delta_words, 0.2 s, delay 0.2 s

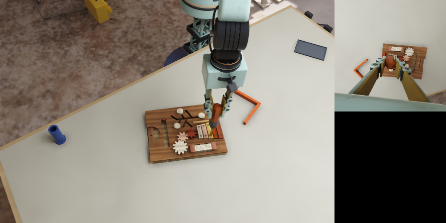R 163 883 585, 1 100 -6, -100 0 -9, 33. Base. Camera 1103, -1 83 55, 100 1 0

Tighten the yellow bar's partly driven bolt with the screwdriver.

R down 4 away 1 tipaway 0 close 33 B500500500
